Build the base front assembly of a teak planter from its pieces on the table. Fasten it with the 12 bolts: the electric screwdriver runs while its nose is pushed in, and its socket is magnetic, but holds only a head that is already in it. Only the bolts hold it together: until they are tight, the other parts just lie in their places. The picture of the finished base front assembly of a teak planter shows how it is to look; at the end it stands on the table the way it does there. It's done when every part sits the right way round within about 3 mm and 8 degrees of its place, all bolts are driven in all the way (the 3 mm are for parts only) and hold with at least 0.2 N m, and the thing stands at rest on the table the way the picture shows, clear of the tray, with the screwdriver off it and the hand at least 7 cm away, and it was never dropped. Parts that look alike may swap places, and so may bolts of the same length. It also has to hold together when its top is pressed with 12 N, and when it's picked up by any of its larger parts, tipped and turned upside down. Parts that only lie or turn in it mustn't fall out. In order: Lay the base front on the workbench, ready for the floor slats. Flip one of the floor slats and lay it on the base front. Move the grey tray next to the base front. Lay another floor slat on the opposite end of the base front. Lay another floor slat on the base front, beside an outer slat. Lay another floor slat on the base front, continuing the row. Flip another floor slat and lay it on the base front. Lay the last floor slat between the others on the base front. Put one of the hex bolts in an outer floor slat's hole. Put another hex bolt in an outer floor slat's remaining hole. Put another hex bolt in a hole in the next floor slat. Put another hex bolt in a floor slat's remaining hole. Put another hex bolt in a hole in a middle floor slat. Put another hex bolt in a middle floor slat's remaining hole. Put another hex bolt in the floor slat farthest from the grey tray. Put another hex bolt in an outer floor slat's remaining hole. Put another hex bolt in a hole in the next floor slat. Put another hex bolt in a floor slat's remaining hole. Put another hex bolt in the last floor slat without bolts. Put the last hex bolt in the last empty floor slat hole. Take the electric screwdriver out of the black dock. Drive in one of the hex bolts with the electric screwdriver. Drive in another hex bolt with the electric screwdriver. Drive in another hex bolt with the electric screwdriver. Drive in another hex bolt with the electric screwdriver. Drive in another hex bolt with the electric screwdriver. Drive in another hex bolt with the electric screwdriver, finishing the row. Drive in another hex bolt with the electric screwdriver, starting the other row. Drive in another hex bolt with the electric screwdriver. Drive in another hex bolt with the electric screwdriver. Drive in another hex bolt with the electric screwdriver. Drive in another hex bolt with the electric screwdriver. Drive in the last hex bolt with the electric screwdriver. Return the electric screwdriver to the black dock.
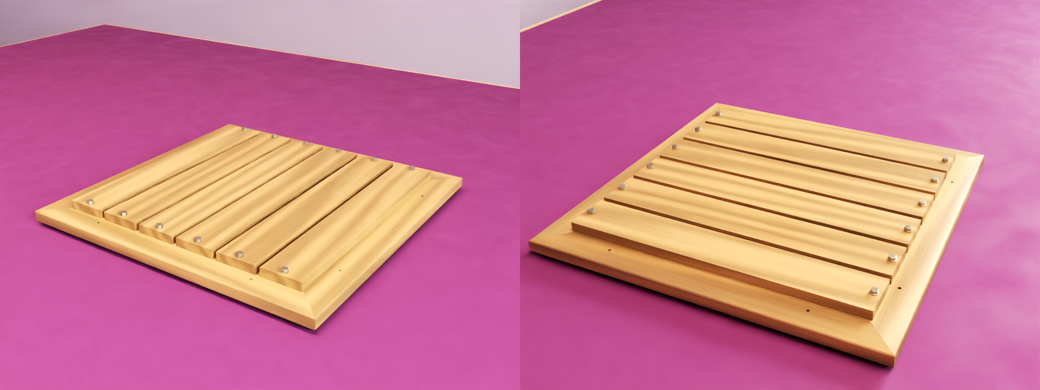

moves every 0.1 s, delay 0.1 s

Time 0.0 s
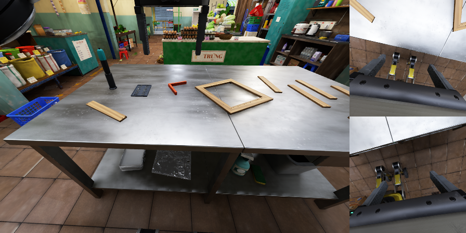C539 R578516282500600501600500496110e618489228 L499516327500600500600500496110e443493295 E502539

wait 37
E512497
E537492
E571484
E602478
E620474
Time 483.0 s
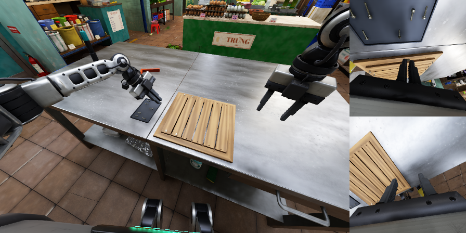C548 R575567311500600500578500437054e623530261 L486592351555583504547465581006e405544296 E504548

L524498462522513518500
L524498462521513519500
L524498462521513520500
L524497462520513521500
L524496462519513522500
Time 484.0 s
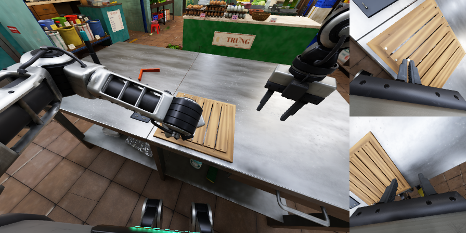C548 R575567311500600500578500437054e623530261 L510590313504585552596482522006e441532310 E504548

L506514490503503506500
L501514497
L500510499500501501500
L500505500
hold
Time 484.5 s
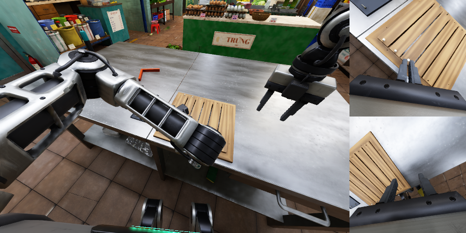C548 R575567311500600500578500437054e623530261 L513595308496581558598493516006e453533309 E504548

hold
hold
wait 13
L500501500
L500502500
L500504500
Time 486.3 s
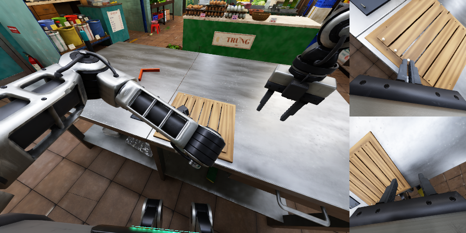C548 R575567311500600500578500437054e623530261 L513596308496581558599493516006e453534309 E504548

L500505501
L500504501
L500504500
L500503500
L501503500
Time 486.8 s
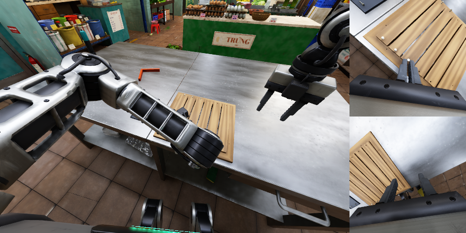C548 R575567311500600500578500437054e623530261 L513598308496581558599493516006e453535309 E504548

hold
L500501500
hold
hold
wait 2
Le505487500
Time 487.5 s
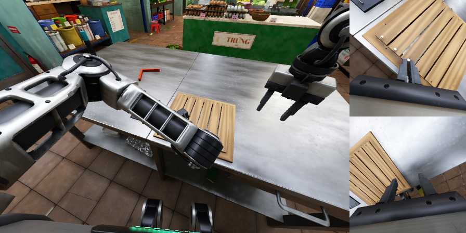C548 R575567311500600500578500437054e623530261 L513599308496581558599493516006e454535309 E504548

Re500502501
L500500500500500500506
hold
hold
hold
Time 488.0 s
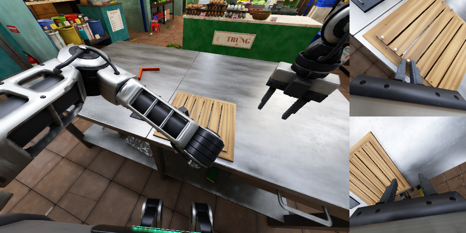C548 R575565311500600500578500437054e623529261 L513597308496581558599493516012e454531309 E504548

hold
hold
hold
hold
hold
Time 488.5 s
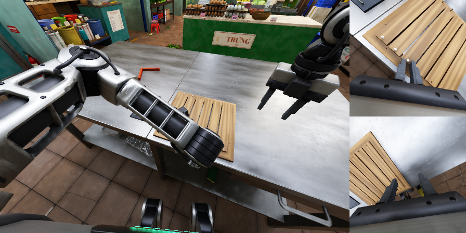C548 R575565311500600500578500437054e623529261 L513597308496581558598493516012e454531309 E504548

hold
hold
hold
hold
hold
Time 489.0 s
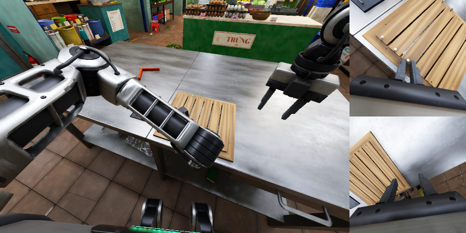C548 R575565311500600500578500437054e623529261 L513597308496581558598493516012e454531309 E504548

hold
hold
hold
L500499500
L500497499
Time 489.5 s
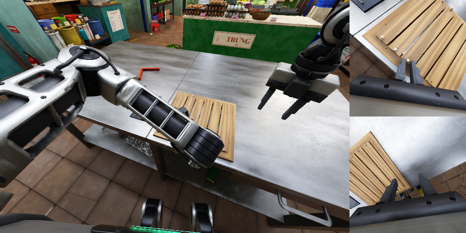C548 R575565311500600500578500437054e623529261 L513597308496581558598493516012e454531309 E504548

L500492498
L499485497
L494480497498500500500
L485478500496500499500
L474480503494500499500
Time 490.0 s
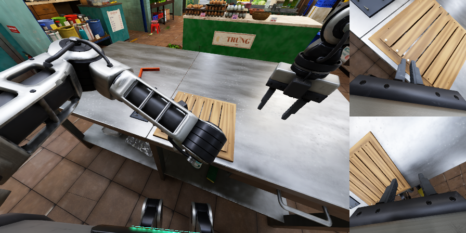C548 R575565311500600500578500437054e623529261 L511590307497582557599493516012e453528310 E504548

L464484506491499500500
L459486508490499500500
L457487509489500499500
L456487509489500499500
L455486509489500500500
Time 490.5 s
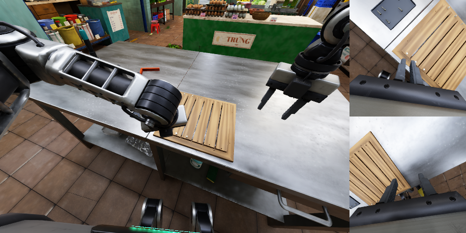C548 R575565311500600500578500437054e623529261 L489581311498592540598494518012e420521305 E504548

L455486509489500500500
L455486510489500500500
L456486510489500500500
L456485510489500500500
L455485509489500500500
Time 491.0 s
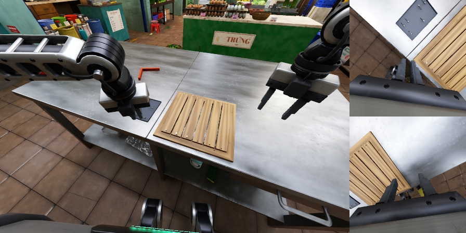C548 R575565311500600500578500437054e623529261 L465573316499598521598497518012e395520289 E504548

L455485509489500500500
L457486509489500500500
L460487508490500500500
L467489507492500500500
L479493504495500500500
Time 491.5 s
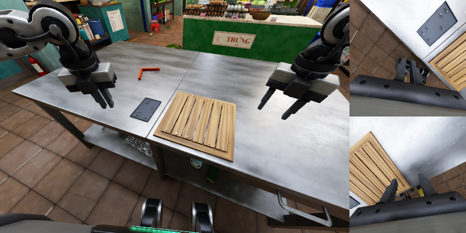C548 R575565311500600500578500437054e623529261 L445566320500600503598499518012e386521279 E504548

R498500501500500500460 L490497503497500500500
R494501502500502501460 L496499501
R487504504501505503462
R474508508502509505500
R462510512502512508500
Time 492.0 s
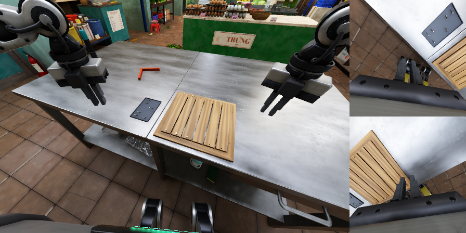C548 R569567313496600502573504432012e621530264 L440565321501600499598500518012e384521277 E504548

R454512515502514510500
R451513516502516511500
R449513516502517511500
R449513516502516511500
R450512516501516511500
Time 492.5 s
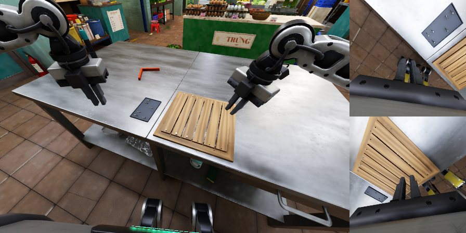C548 R543573321479597508549518414012e612536276 L440565321500600500598500518012e384521277 E504548

R450512516500516512500
R449513516499516513500e478511519
R449513516499515513500 Le500497499
R450512517499515512500
R450512516498515513500
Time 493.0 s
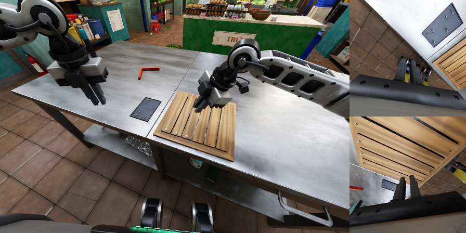C548 R518579329462592514521523405012e602540285 L440564321500600500598500518012e384520276 E504548

R449512516497515513500
R449512516497515513500
R449512516497514514500
R450512516496514514500
R451512517495514514500
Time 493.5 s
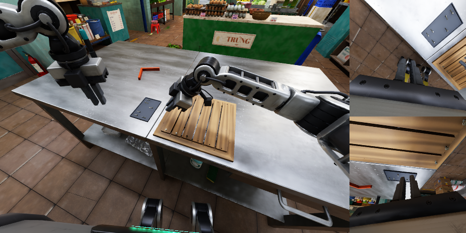C548 R488586338444580521487516402012e582552293 L440565321500600500598500518012e384520276 E504548

R451512517495513514500
R453513516495512513500
R459514514496510512500
R471517510497507509500
R483517506498505505500
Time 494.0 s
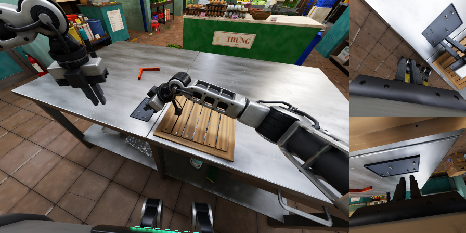C548 R466593345432569525466501406012e565561294 L440565321500600500598500518012e384520276 E504548

R493512503
R498507501
hold
hold
hold
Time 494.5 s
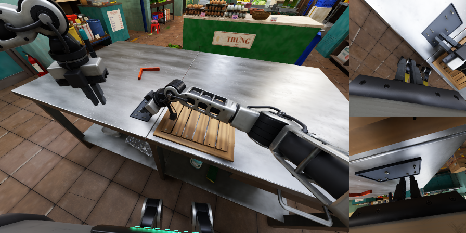C548 R464597346432568527464500407012e563562293 L440565321500600500598500518012e384520276 E504548

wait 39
R498501501
R496502502
R492503503
R489504505500500501500
R488505505
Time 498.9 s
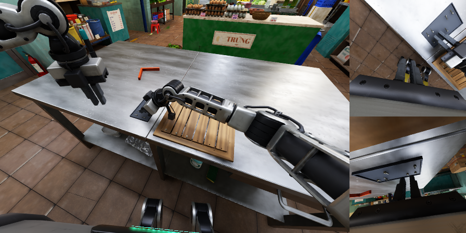C548 R461598347432568526464500407012e559562293 L440565321500600500598500518012e384520276 E504548

R490507504
R494507502
R497506501
R500504501
R500503500
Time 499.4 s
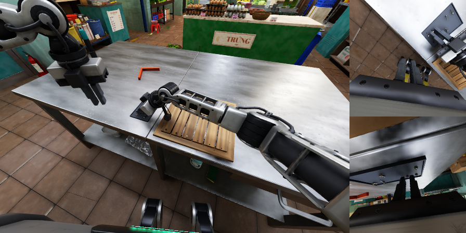C548 R458601348431568526464500407012e555563293 L440565321500600500598500518012e384520276 E504548

hold
hold
hold
hold
hold
hold
hold
hold
hold
hold
R500501500
hold
hold
hold
hold
hold
hold
hold
hold
hold
R500501500
R500502500
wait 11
R500502500500500499496
hold
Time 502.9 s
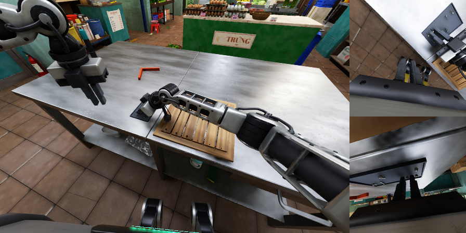C548 R458602348431567527464500407012e555564293 L440565321500600500598500518012e384520276 E504548

hold
R500502501500500500497
hold
hold
hold
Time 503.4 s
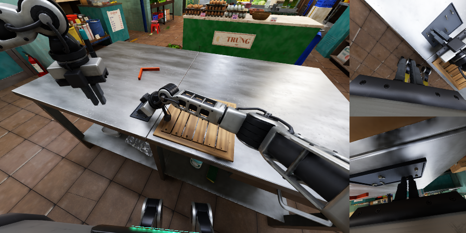C548 R458602348431567527464500407006e555564293 L440564321500600500598500518012e384520277 E504548

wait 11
R501499500
R501494500
R500483500500500499500
R502474498501499498500
R511475493503498494500
R522481487505496489500
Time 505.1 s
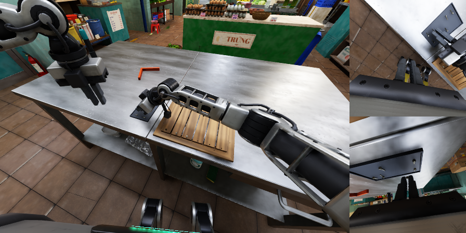C548 R458596348432569527465501406006e557560294 L440565321500600499598500518012e384520276 E504548

R533489480507493483500
R541496475509491478500
R546499472510490476500
R548499471509489475500
R549499471507488474500e523473502
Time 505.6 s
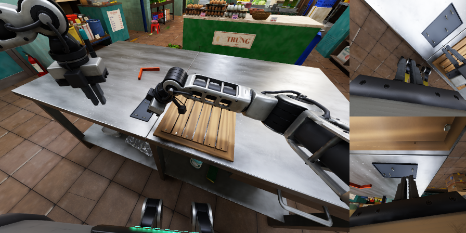C548 R479590336456584531483527405006e573549297 L440565321501600499598500518012e384520276 E504548

R549499471506488474500
R549499471505488474500
R549498472504487473500
R549498472502487473500
R548497471501488473500
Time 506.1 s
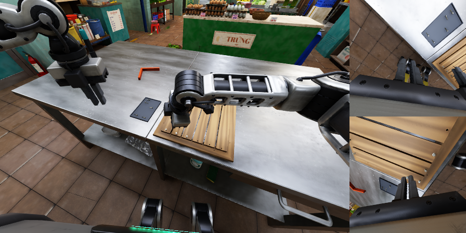C548 R502589322487593535516537408006e581538297 L440565321500600499598500518012e384520276 E504548

R548497470500488473500
R548497470499487473500
R548497471498487473500e503469499
R547497471497488474500e497456499
R541500475496491477500e491458499
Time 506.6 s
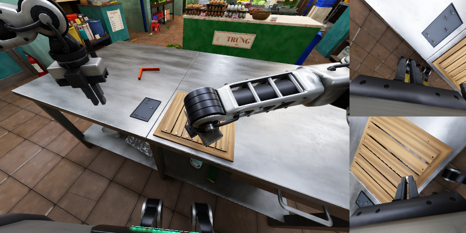C548 R527587307523590538551522417006e585527296 L440565321500600499598500518012e384520276 E504548

R532505480496493482500e490475501
R520511488497496489500
R510514494499498494500
R503513498
R500508499
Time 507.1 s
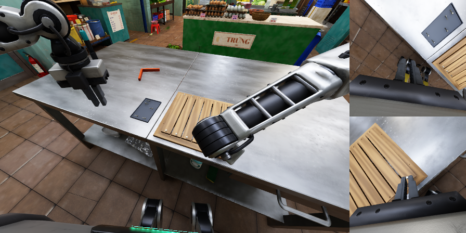C548 R542593298543582538564502423006e581519297 L440566321500600500598500518012e384520276 E504548

hold
R500501500
hold
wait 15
R500501500
R500502499
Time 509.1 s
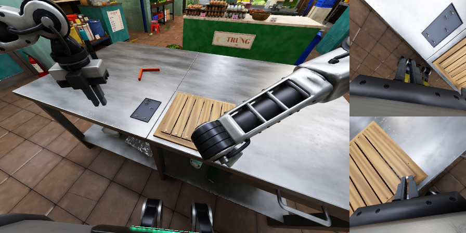C548 R542594298543582538564502423006e581519297 L440566321500600500598500518012e384520276 E504548

R501504499
R501505499
R501505499
R500504499
R500504500
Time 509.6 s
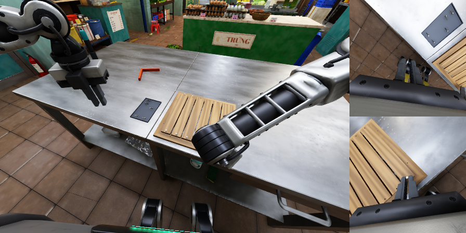C548 R542596297543582538564502423006e581521297 L440566321500600500598500518012e384520276 E504548

R500504500
hold
R500501500
hold
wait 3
Re504506499
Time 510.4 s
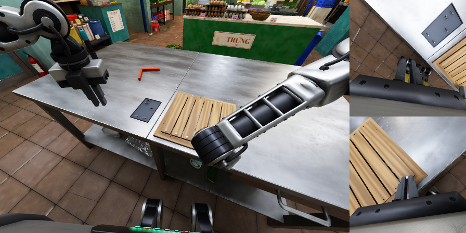C548 R542597298543582538564502423006e581521297 L440566321500600500598500518012e384520276 E504548

hold
R500500500499500500506
hold
hold
hold
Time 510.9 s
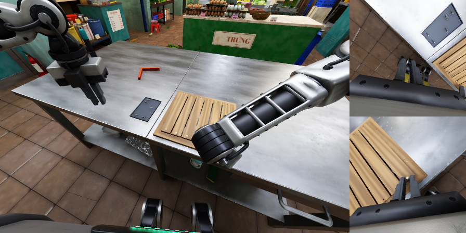C548 R542596298543582537564502423012e582522297 L440564321500600500598500518012e384520276 E504548

hold
hold
hold
hold
hold
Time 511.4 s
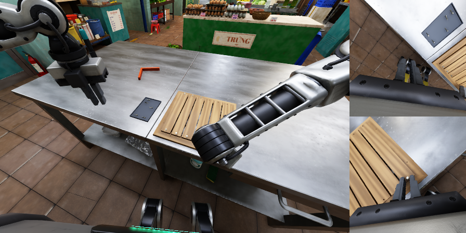C548 R542596298543582537564502423012e582522297 L440564321500600500598500518012e384520276 E504548

hold
hold
hold
hold
hold
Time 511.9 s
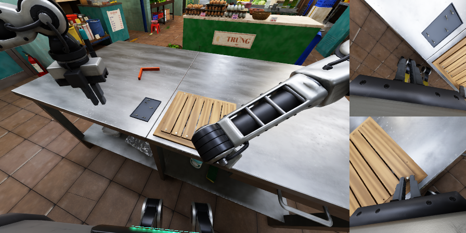C548 R542596298543582537564502423012e582522297 L440564321500600500598500518012e384520276 E504548

hold
R500499500
R499497500
R498491499e498491500
R496483499501501501500e495479499
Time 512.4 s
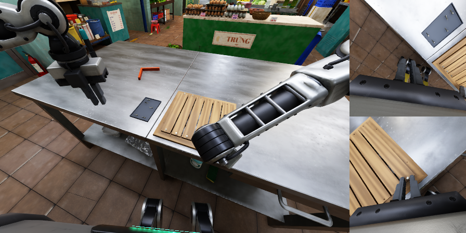C548 R542595297543582537564502423012e581520297 L440564321500600500598500518012e384520276 E504548

R490481504502502505500e498477497
R481486511502505511500
R474493520502508518500
R468499527502510523500
R464503532502511526500
